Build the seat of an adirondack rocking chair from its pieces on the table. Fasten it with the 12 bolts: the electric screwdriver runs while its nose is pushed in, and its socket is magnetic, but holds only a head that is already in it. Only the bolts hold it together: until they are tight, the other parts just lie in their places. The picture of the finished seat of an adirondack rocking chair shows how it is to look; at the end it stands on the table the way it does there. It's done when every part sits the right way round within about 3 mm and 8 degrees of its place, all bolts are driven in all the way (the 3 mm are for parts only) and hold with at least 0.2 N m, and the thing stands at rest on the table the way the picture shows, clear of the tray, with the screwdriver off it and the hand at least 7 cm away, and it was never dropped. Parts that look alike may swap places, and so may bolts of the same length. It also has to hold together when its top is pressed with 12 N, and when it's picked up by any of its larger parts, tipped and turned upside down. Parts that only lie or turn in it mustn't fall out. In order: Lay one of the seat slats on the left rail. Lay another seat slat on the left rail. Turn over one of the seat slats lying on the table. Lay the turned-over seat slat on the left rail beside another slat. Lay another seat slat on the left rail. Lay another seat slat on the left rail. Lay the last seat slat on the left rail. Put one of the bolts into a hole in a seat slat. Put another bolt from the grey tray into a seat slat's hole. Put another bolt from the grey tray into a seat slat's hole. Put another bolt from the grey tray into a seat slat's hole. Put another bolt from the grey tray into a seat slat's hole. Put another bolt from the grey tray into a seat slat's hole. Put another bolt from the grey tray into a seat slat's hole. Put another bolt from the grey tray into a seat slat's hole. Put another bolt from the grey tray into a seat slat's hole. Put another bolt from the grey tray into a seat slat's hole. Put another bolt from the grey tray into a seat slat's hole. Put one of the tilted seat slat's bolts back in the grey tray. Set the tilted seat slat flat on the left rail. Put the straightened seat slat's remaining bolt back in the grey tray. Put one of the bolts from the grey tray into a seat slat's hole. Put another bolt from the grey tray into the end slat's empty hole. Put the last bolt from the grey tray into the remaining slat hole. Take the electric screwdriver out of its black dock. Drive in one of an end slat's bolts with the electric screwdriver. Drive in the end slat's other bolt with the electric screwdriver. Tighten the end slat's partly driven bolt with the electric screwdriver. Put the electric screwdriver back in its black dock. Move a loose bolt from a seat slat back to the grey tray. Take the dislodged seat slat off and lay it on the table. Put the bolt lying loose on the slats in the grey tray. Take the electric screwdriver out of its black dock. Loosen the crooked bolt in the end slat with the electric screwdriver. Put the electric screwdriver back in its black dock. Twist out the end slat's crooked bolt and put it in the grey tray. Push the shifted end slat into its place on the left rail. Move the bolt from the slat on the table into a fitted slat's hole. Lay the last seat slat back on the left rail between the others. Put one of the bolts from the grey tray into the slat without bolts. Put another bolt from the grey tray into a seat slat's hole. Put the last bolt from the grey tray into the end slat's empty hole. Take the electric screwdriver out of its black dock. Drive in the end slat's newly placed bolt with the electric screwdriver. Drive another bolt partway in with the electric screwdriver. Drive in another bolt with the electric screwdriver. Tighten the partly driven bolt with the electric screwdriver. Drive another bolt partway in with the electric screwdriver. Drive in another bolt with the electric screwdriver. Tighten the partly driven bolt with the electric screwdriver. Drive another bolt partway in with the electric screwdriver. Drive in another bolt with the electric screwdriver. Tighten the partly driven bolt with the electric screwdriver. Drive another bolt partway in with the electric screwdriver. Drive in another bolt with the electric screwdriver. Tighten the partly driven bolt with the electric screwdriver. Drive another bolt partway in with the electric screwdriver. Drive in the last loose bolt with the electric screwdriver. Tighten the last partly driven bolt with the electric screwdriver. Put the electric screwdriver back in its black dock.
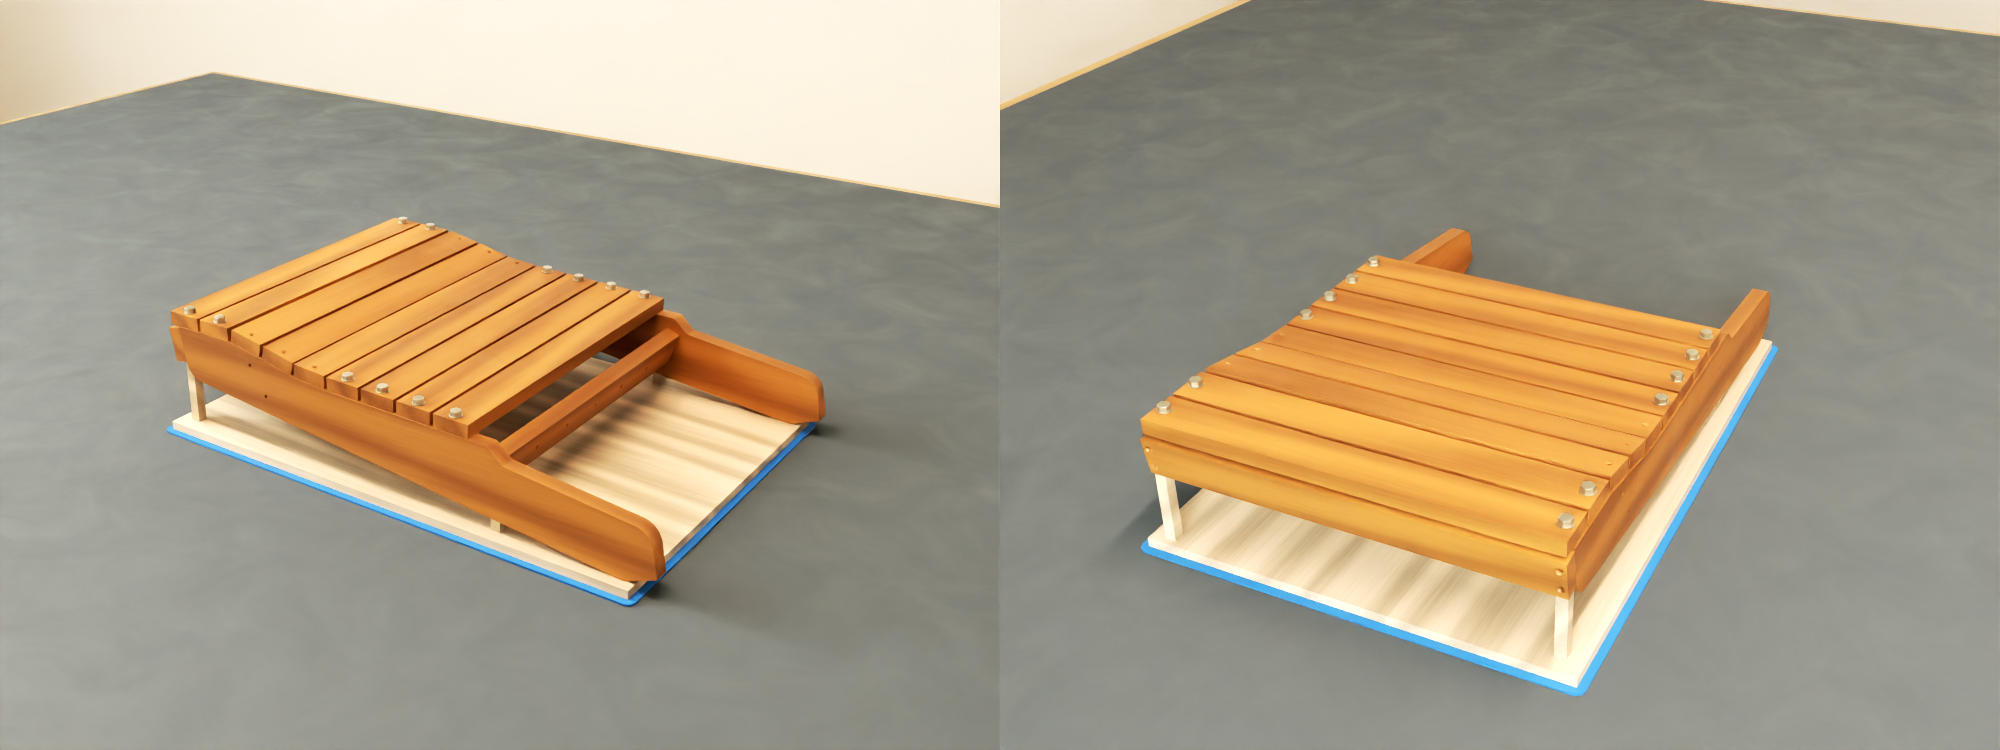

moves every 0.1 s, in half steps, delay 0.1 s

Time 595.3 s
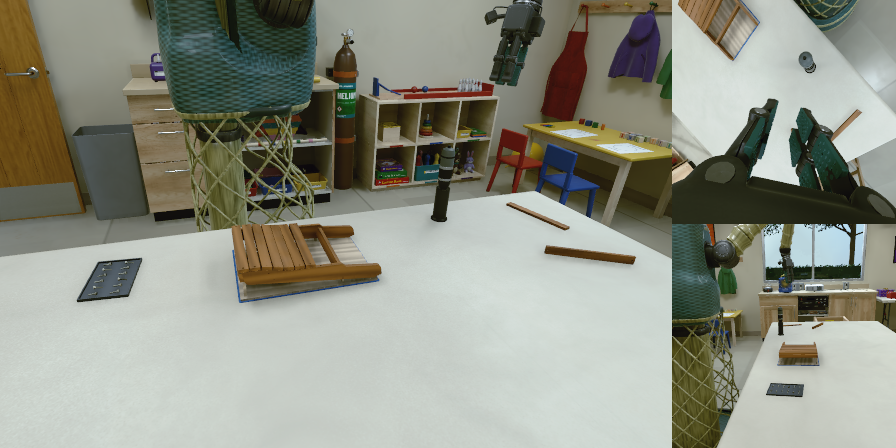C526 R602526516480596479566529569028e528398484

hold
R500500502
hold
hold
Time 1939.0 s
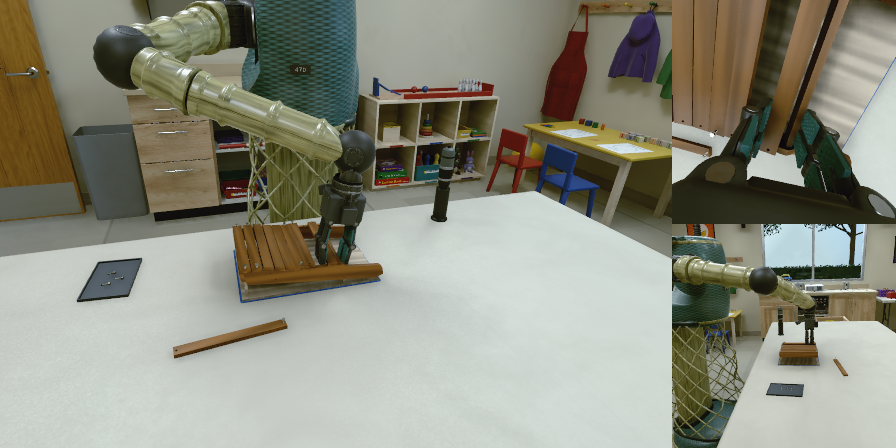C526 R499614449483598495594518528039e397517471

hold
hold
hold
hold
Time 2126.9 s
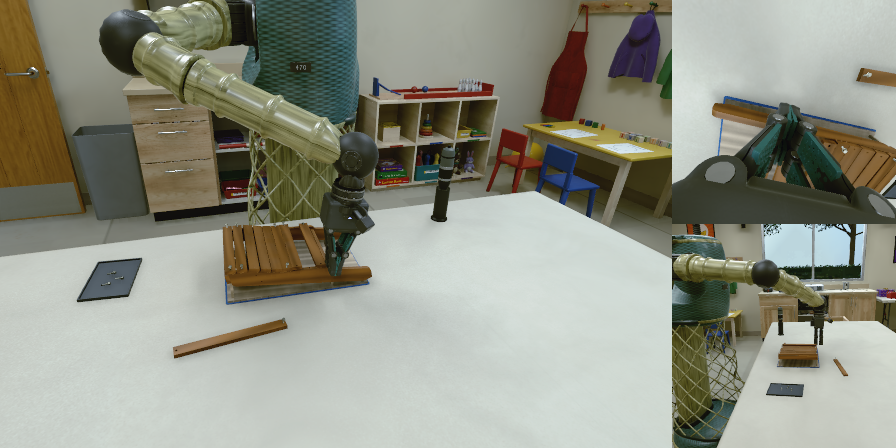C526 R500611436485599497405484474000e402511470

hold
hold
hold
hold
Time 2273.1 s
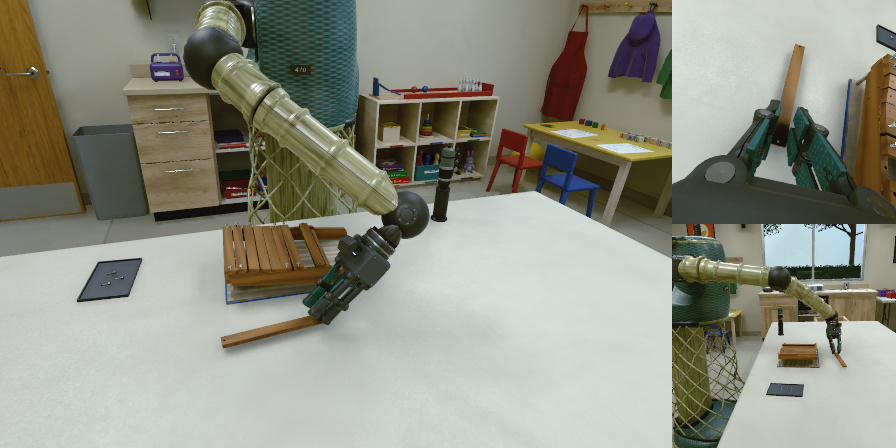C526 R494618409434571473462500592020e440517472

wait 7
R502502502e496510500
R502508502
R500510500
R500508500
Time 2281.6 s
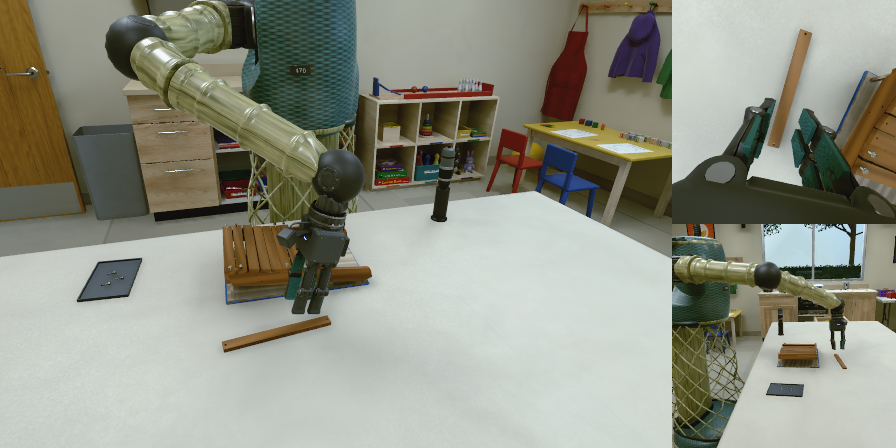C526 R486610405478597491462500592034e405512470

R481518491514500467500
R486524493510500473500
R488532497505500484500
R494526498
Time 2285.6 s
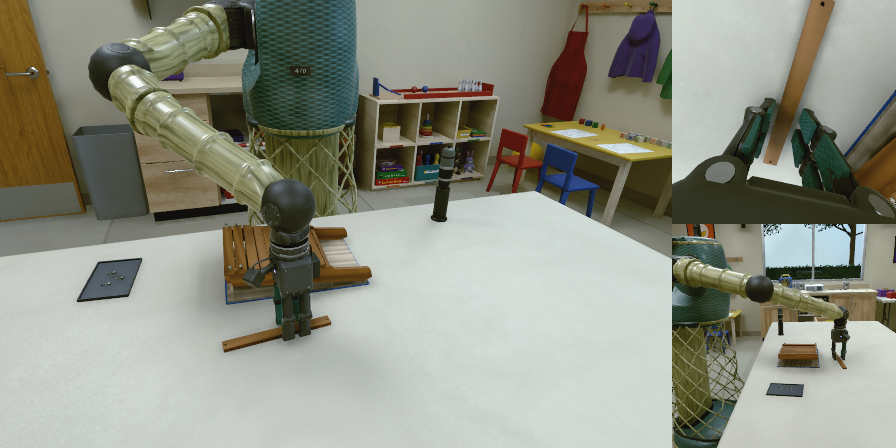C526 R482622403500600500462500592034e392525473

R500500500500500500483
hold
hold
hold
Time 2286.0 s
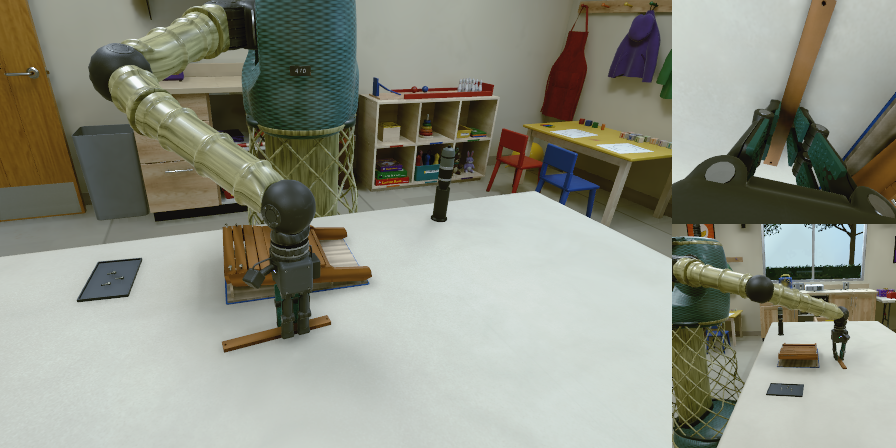C526 R482623403500600500462500592020e392525473

hold
R500500500500500500494
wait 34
R500496502
R500480500
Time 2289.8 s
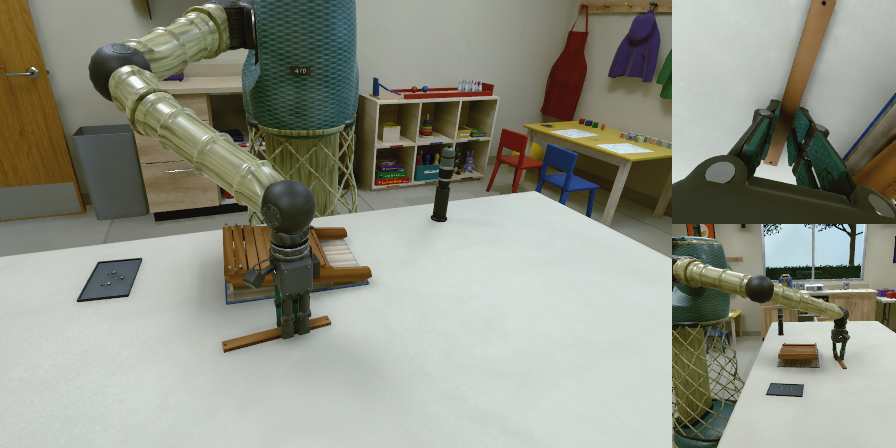C526 R482623403500600500462500592020e392525473

R500460500500498500500
R500436504500490500500
R501422512500478502500
R500414528500462502500
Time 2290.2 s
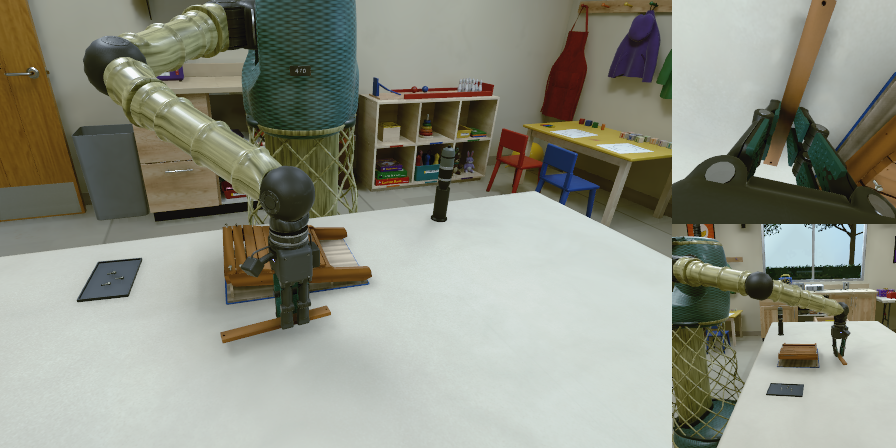C526 R482615404500600500459500591020e390520473

R499420546502448502500e460458504
R496436568502442500500
R495458584502442500500
R496474592502442502500
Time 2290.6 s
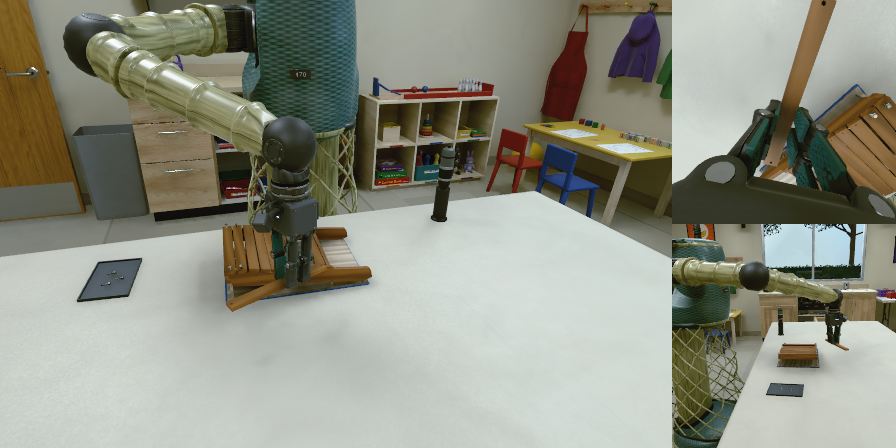C526 R481599413500600499430500571020e381511474

R498490600502442502500
R498496602504440502500e465494512
R496498600504440502500
R496498600502442502500
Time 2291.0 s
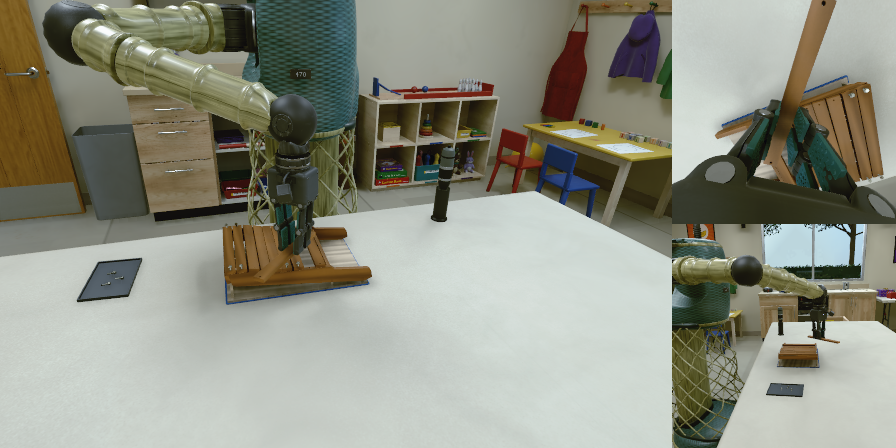C526 R481595431499600499409500540020e372507476

R496500602502442502500
R496500600502442502500e479496509
R498508592504448502500
R498528572502464500500
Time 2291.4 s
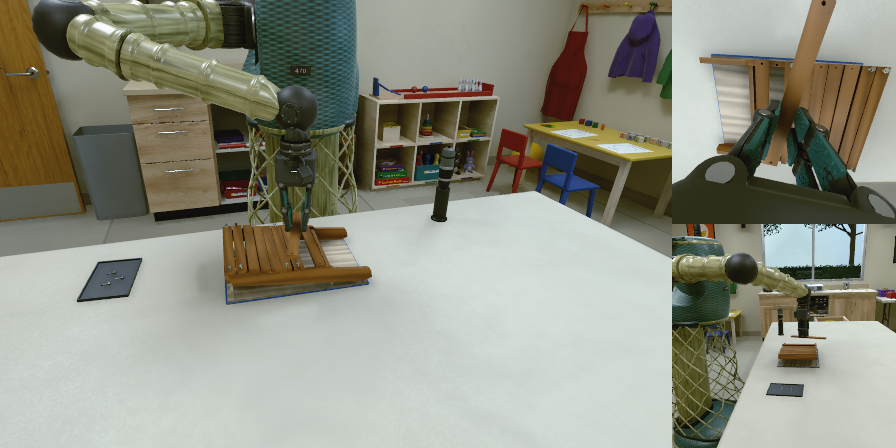C526 R480594455498600499400498492020e367505478

R499546548502480500500
R499544520e502528500
R502534506
R502516502
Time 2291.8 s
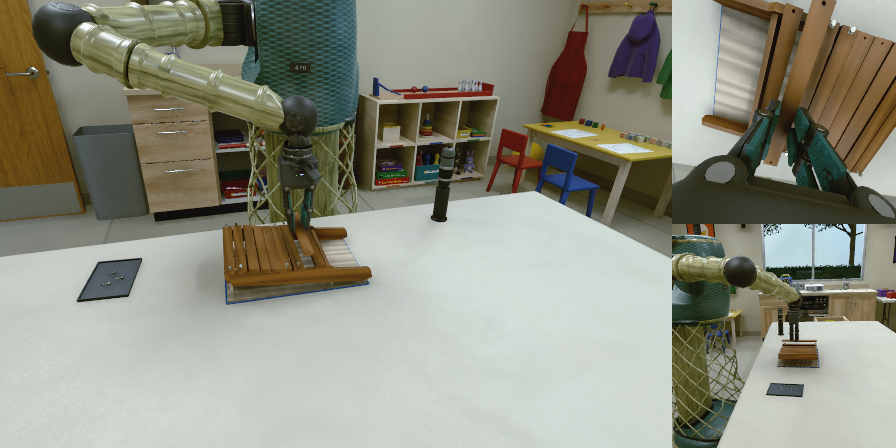C526 R479602466498600500403498474020e366508479

R502502500
hold
hold
hold
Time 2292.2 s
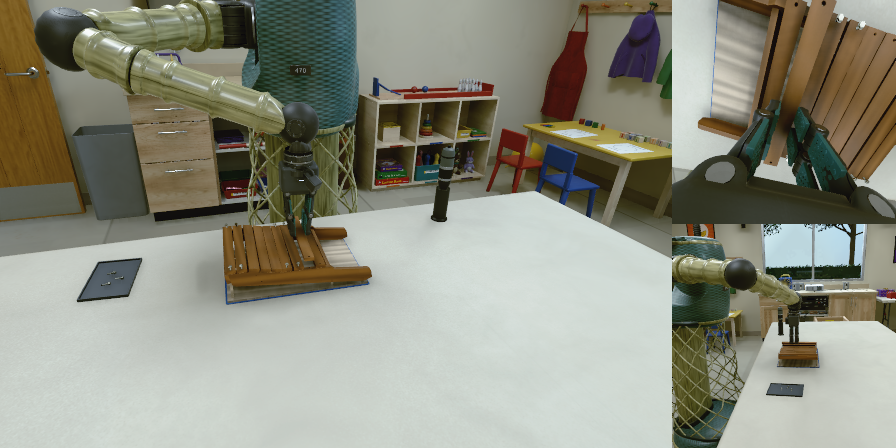C526 R480604466498600500403498474020e367510479

hold
hold
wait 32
R500502500500500502500
R500506500
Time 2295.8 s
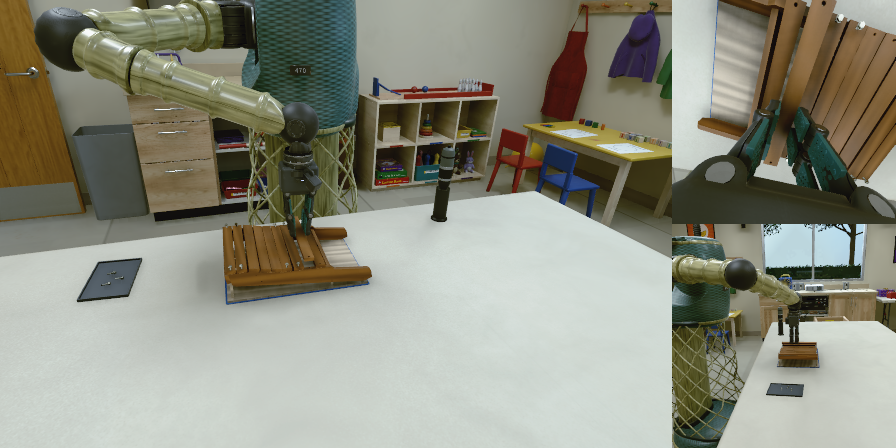C526 R480604466498600500403498475020e367510479

R502510500498498502500
R502510500
R502506500500500502500
R500504500
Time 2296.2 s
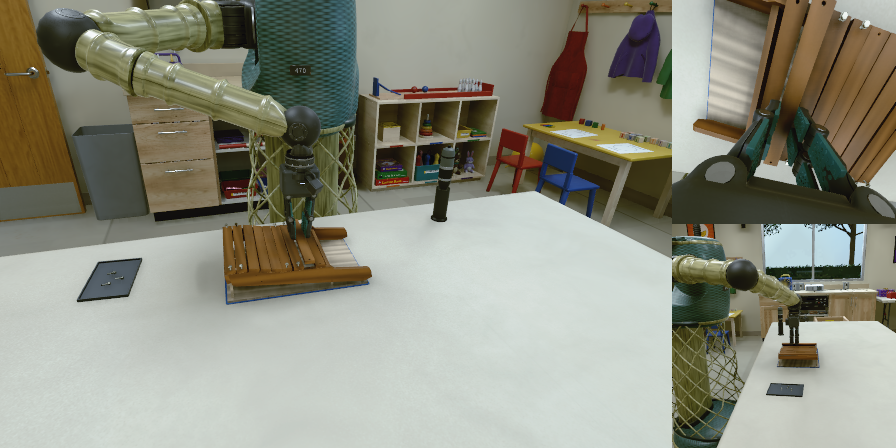C526 R480606466497600499404497474020e368510478

hold
hold
hold
hold
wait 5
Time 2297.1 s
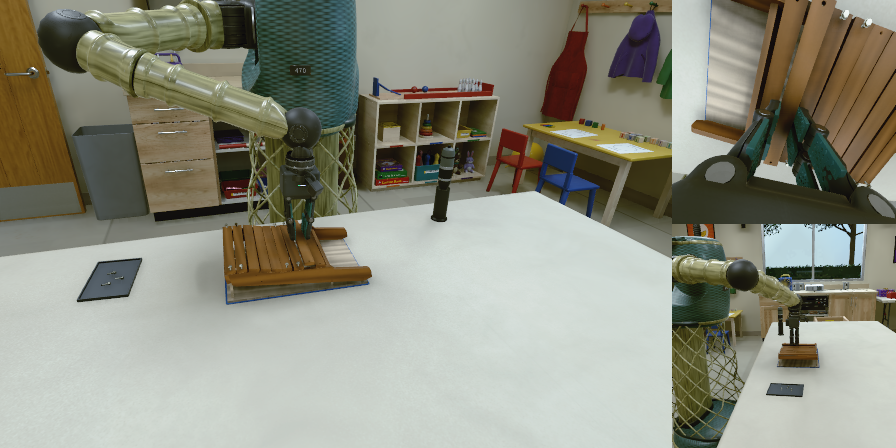C526 R480607466496600500404496474020e369510478

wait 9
R500502502
R500504502
R502504502
R502502500
R500502500
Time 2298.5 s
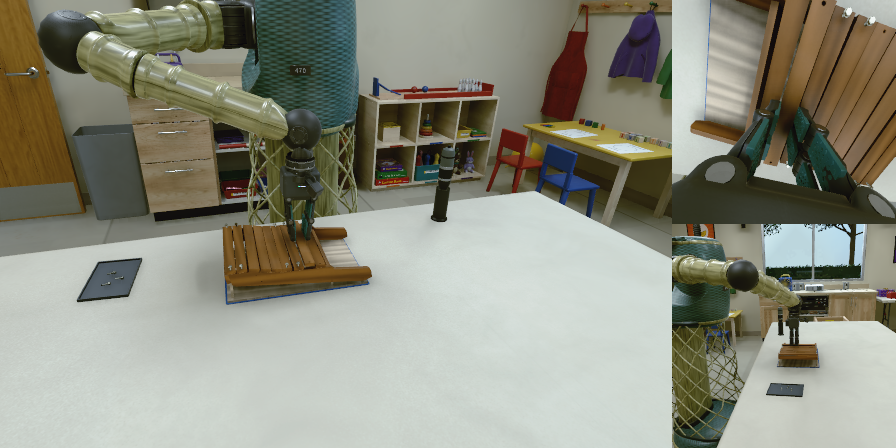C526 R480607466496600500404496474020e369511478

R500504500
hold
R500502500
R500500500
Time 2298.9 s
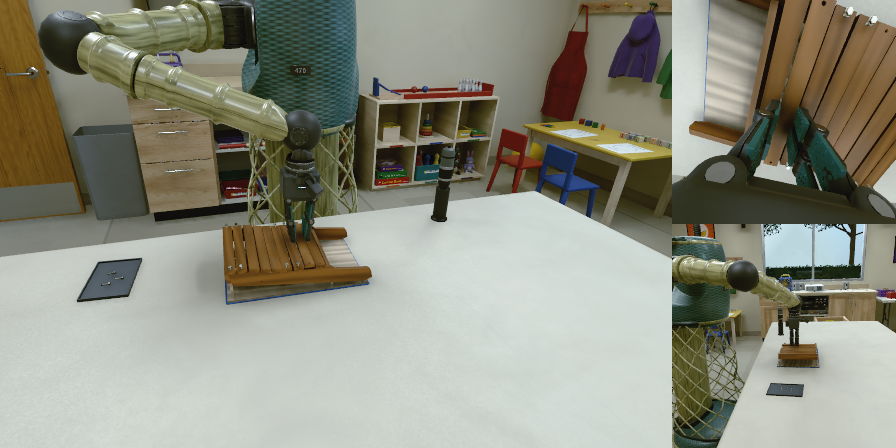C526 R480608466496600500404496474020e369511478

hold
hold
hold
hold
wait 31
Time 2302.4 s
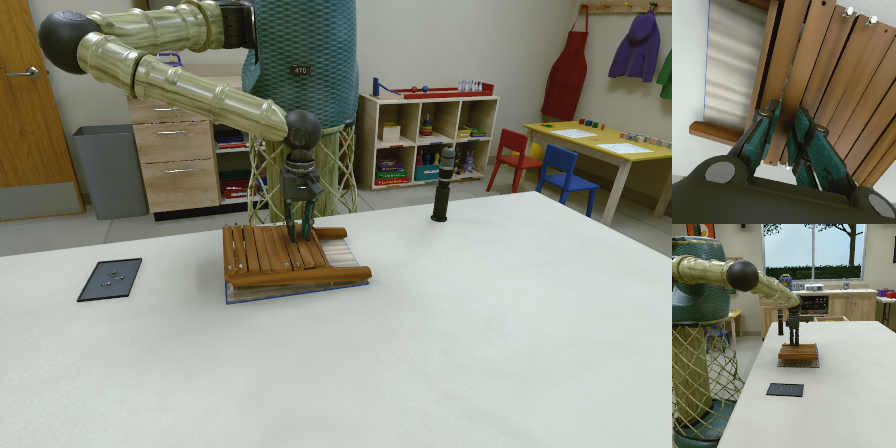C526 R480608466496600500404496474020e369511478

hold
hold
hold
hold
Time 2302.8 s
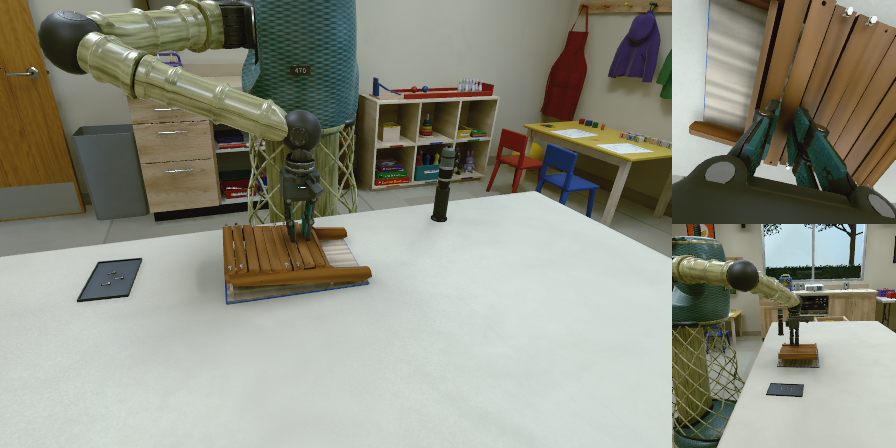C526 R480608466496600500404496474020e369511478

hold
hold
hold
hold
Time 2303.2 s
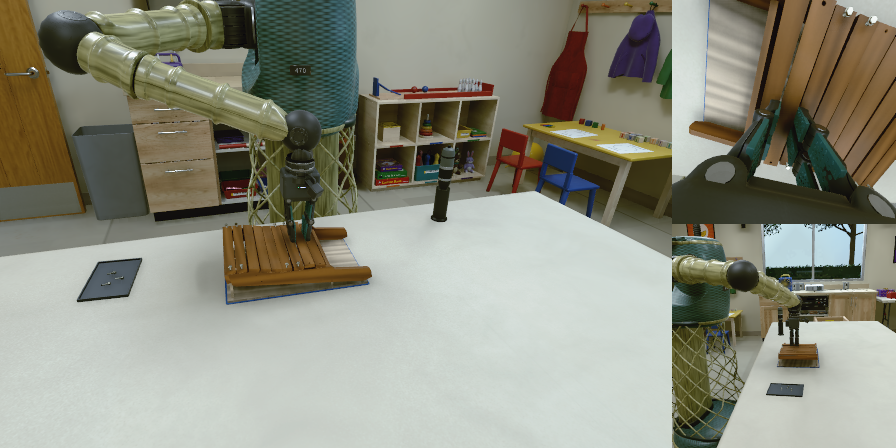C526 R480608466496600500404496474020e369511478

hold
hold
hold
hold
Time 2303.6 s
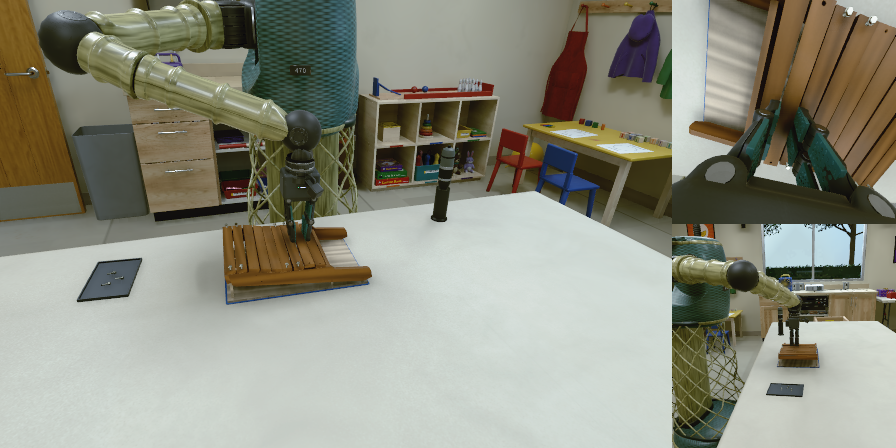C526 R480608466496600500404496474020e369511478

hold
hold
R502500500500500500515
R502500500500500500507
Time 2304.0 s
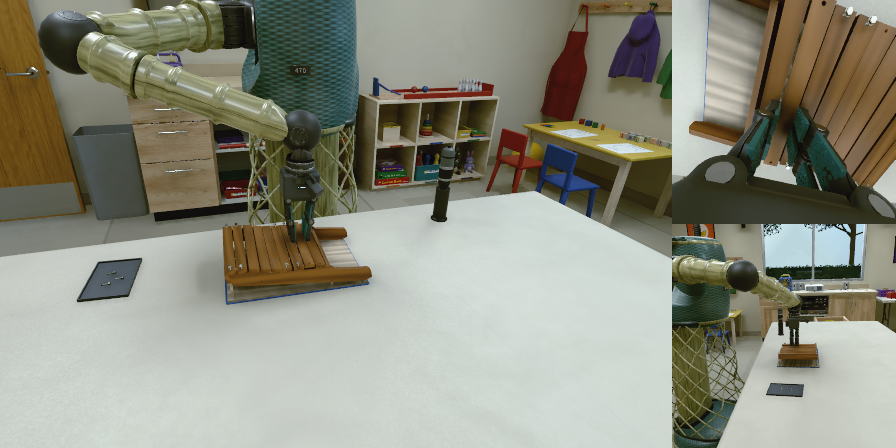C526 R480608466496600500404496474020e369511478

hold
hold
hold
hold
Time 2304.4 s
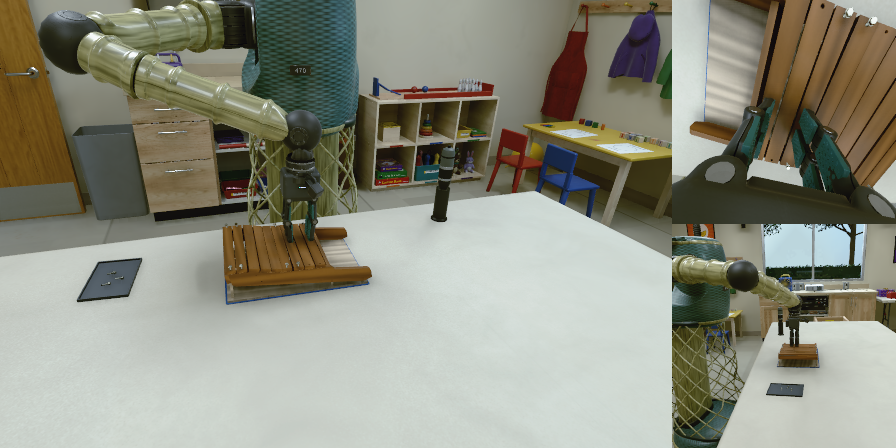C526 R480608466496600500404496474036e369511478

hold
hold
hold
hold
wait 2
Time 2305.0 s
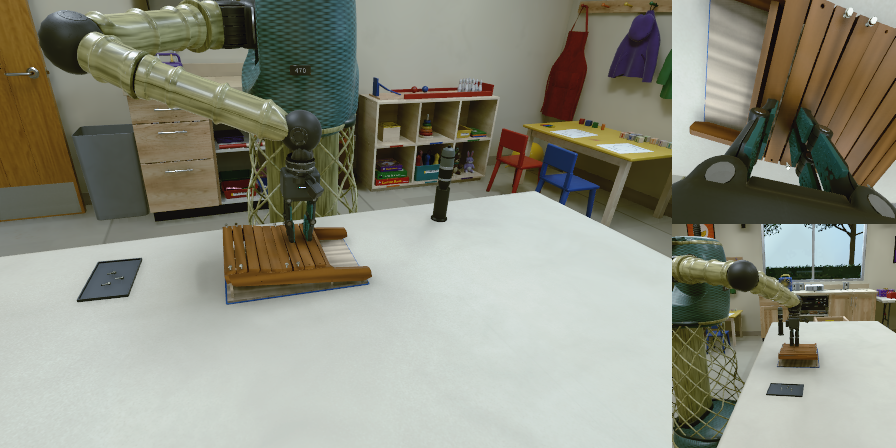C526 R480608466496600500404496474027e369511478

hold
hold
hold
hold
hold
hold
hold
hold
hold
hold
hold
R500500500
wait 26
R500492500
R498474500
R486456497500504502500
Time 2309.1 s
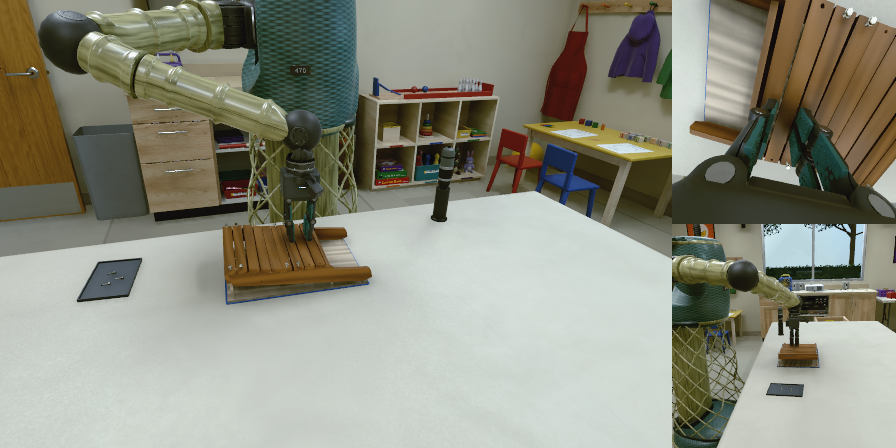C526 R480608466496600500404496474028e369511478

R461448490498514504500
R433454482498528506484e445472523
R412474477498542508500
R402494476497550510500
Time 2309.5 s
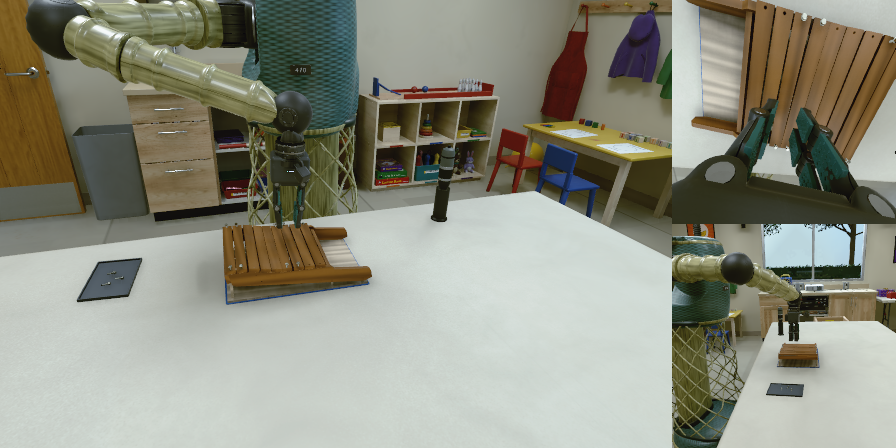C526 R474599465494600499402494481028e361504481

R398502474495554514500e440492532
R400498474495554514500
R400500476493554512500
R400500476491554513500e446496535
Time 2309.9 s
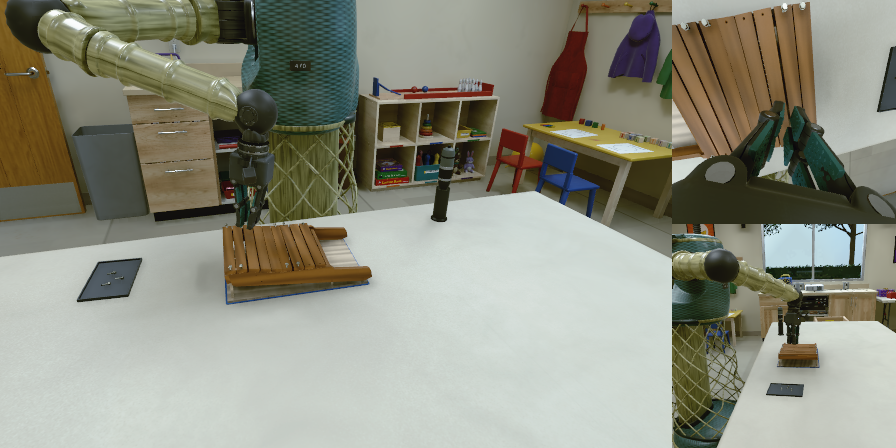C526 R453597459486599500403486519012e348501488

R400498474491554515500
R398498474489554515500
R400498474487552515500e454498535
R398496474487552515500
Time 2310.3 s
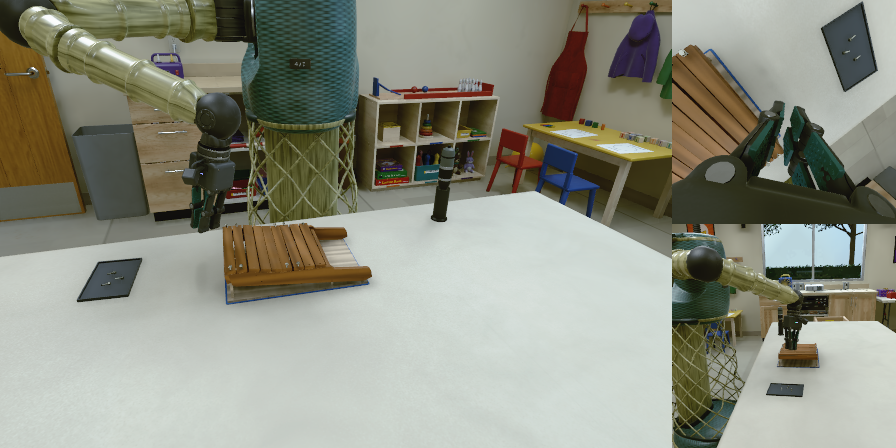C526 R431597454478597501420481557012e337500496

R398498476487552513500
R398498474485552515500e460498537
R398500472483550515500
R402506472481550515500
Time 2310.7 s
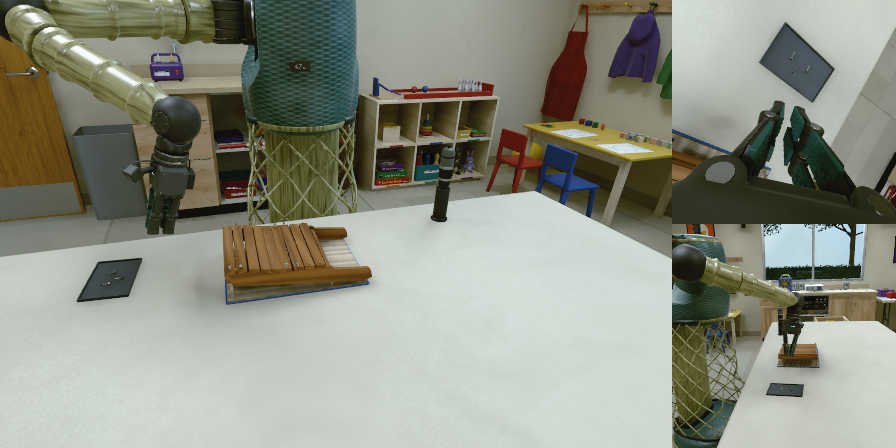C526 R405596448468595503455482587012e327500504

R408522474479550515500
R421548479481546513500e487524513
R443570486485536511500
R467576492489524509500
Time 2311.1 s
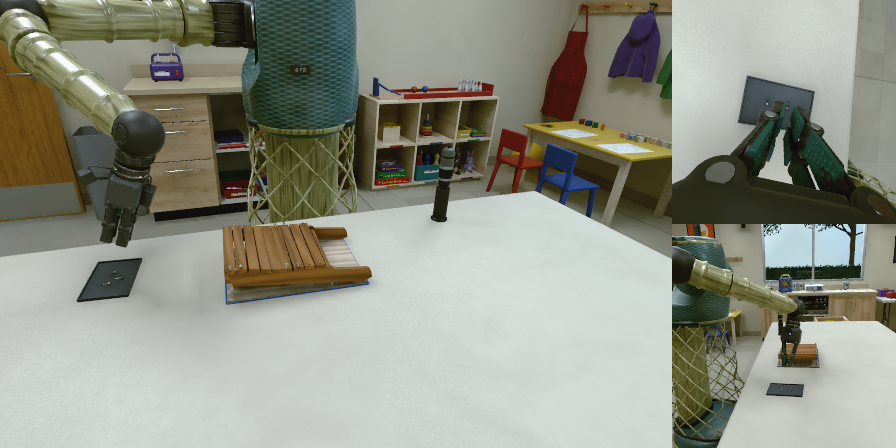C526 R385601443460591503491493599012e322502509

R488562495
R498540500498502502500
R502518502
hold
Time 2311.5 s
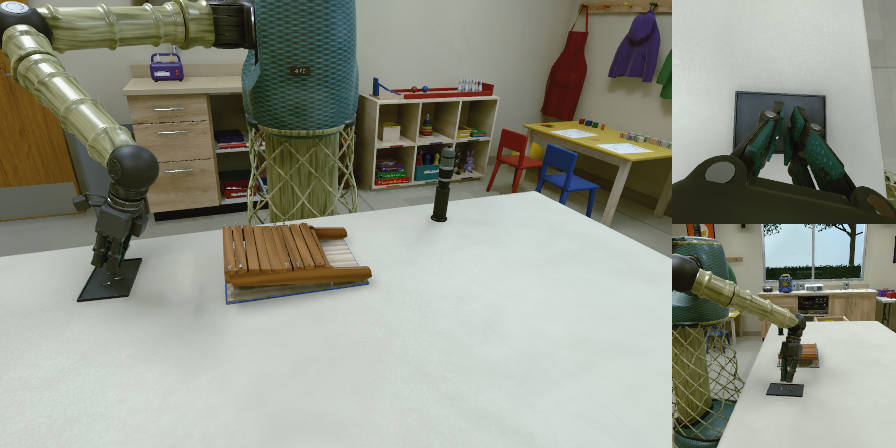C526 R380615441456590504503497600012e324507507

hold
hold
hold
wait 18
R502500500498500506500
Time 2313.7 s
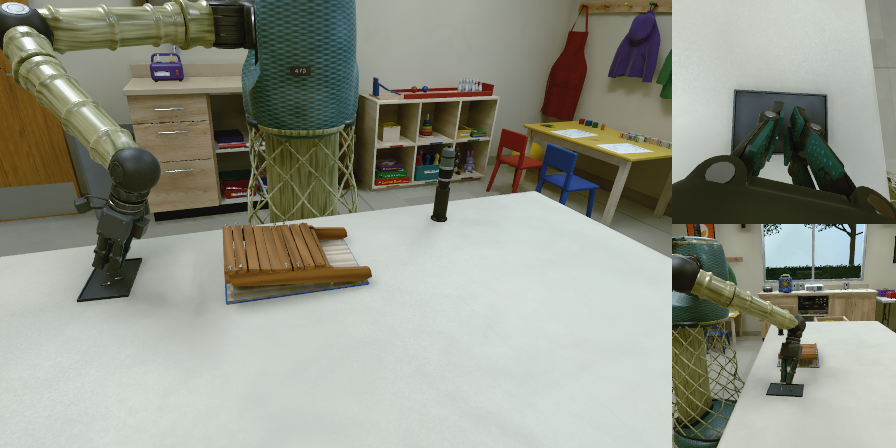C526 R381615441456590503502497600012e324507507

R506502500499500518500e525508476
R510504499502500526500
R512506499502500532500
R510506501500500534500
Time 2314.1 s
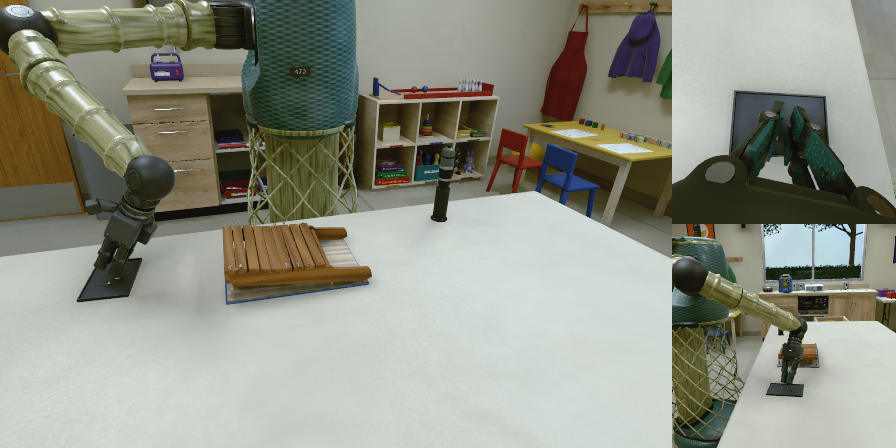C526 R382616441444583504503497600012e328509503

R510508501500498534500
R510506501500498532500
R510506499500500528500
R508508500501500522500e550500467
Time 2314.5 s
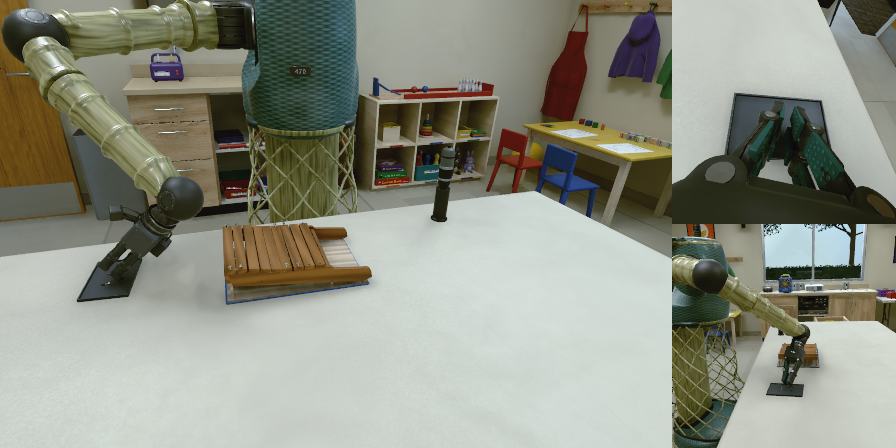C526 R383618441426567503502498600012e341510493

R502508502501500512500e537490476
R502504500
R500504500
hold
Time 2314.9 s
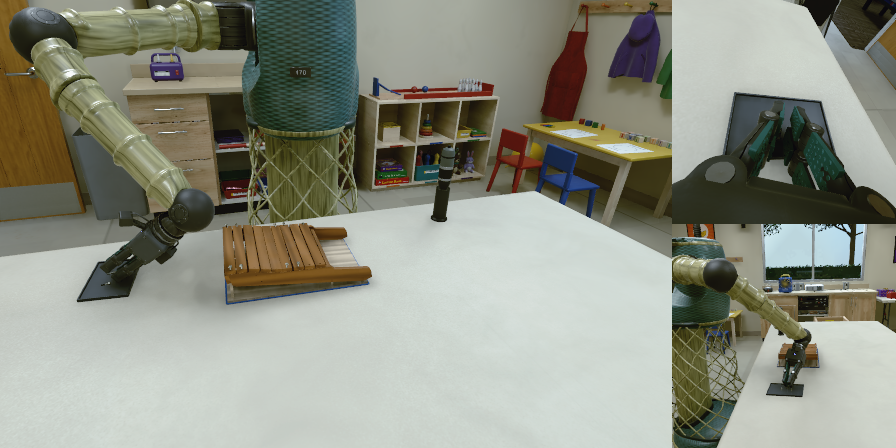C526 R384619441421562503503498600012e348510488

R500504502
R502502502500500500488
hold
hold
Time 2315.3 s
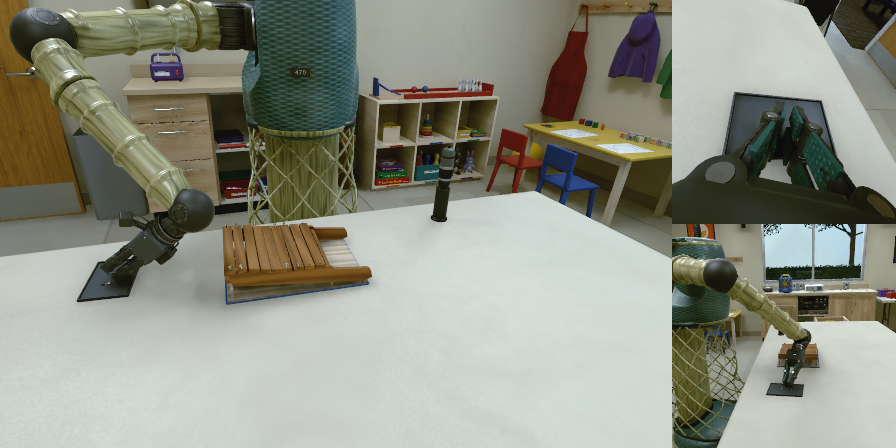C526 R384620441421561503503498600006e348510488

R500502500
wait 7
R500494500
R500476500e506466496
R504452500504498498500e508442496
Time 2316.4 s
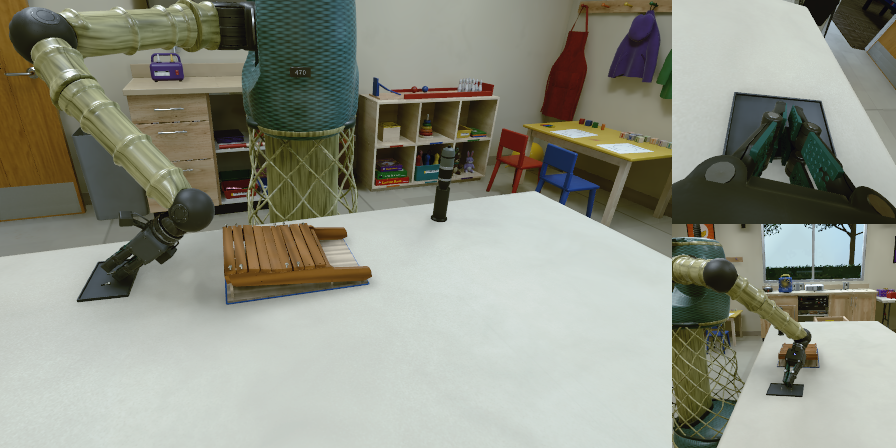C526 R384619441421562503503498600006e348509488

R512428499510496495500e506426498
R524418499519492491500e512418497
R546418493535484484500
R569432490547476479500
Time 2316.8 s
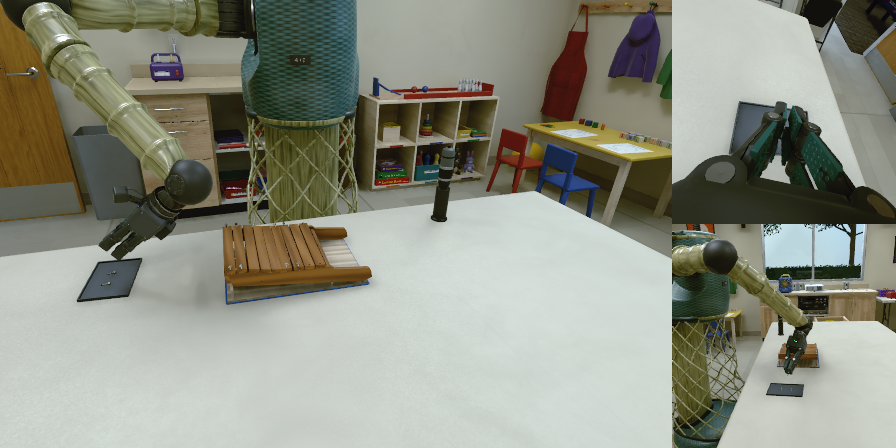C526 R388603441424565506497487599006e350494487

R587458489551472477500
R599478486549472475500e549502481
R605492485546472473500
R607498485546470469500
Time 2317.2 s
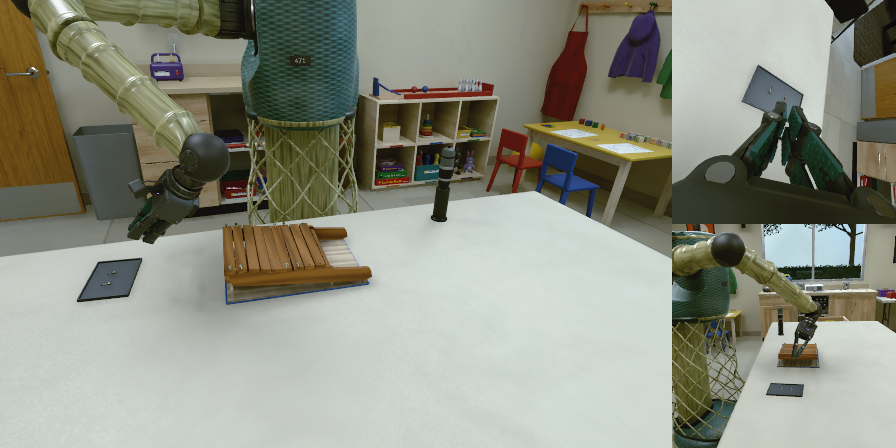C526 R407596438435574517472456585006e357488483

R609496485544468467500e555522479
R607500487542466465500
R607500485540466465500
R607498483536464464500
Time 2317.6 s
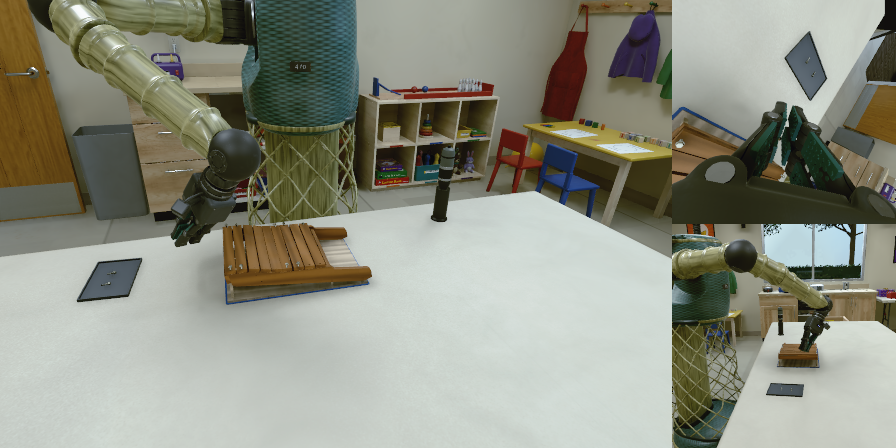C526 R430595435448581528442443558006e368493478

R607500485534464462500e551538483
R605498485532464460500
R603500486532464460500
R605496483529462458500
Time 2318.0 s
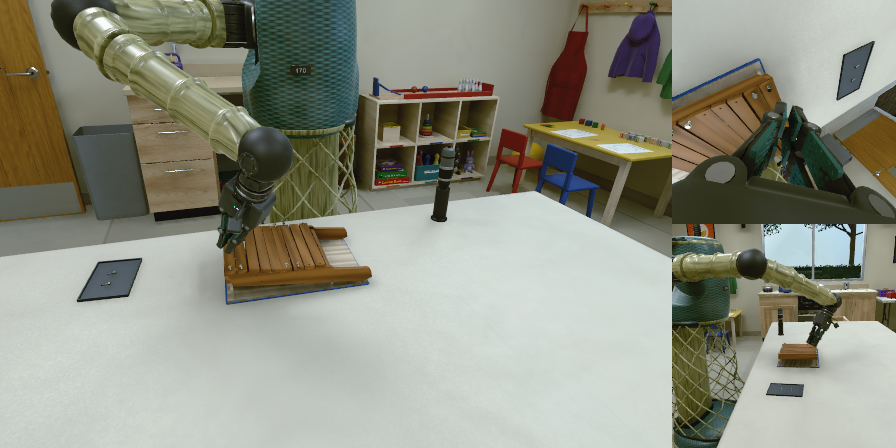C526 R453595432463585537415453524006e380500474

R607502487525462456500
R605502487521464457500
R603508486521464457500
R595520484518468461500
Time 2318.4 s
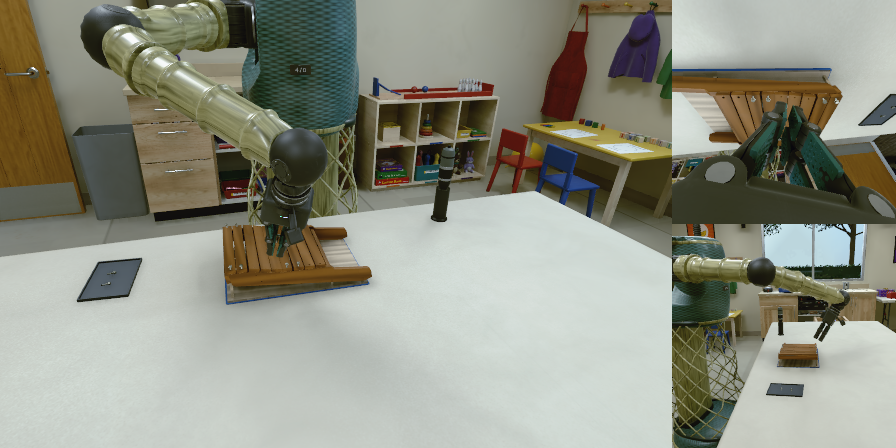C526 R475595428479587545402480492006e394508471

R577542489510478473500
R552556495503488486500
R524554499
R504538500498500498500
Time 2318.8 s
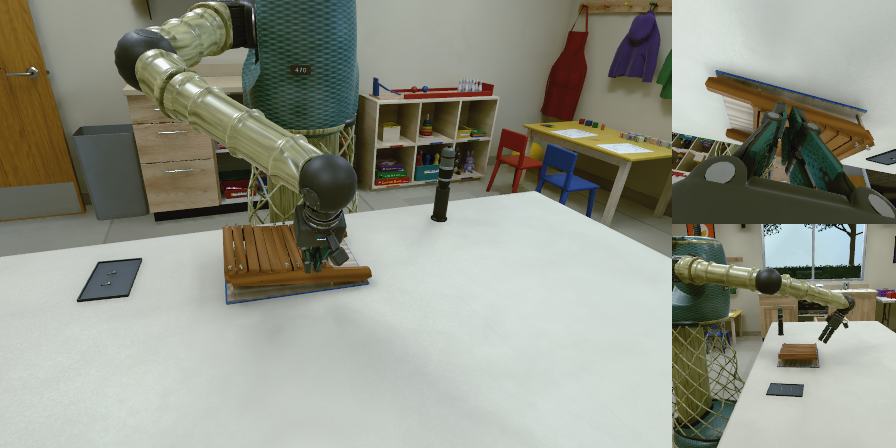C526 R490602426486586549403498477006e407518470

R498518500
hold
R500500500500500500500
hold
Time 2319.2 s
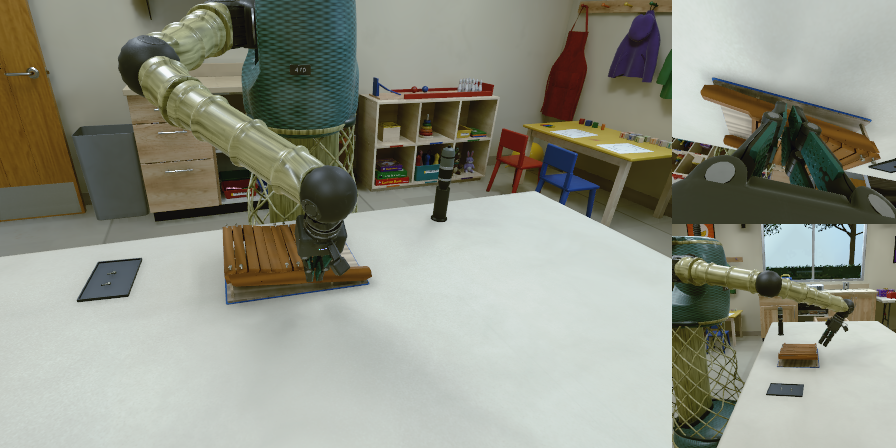C526 R490607426487586549403499476006e408521470

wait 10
R500500502
R498500506
R497502512
R497502514
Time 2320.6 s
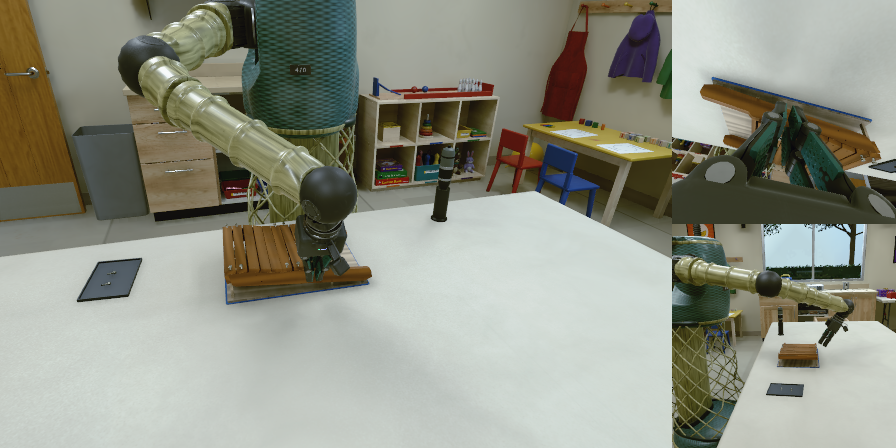C526 R490607426487586549403499476006e408521470

R497502514
R499502512
R499502510
hold
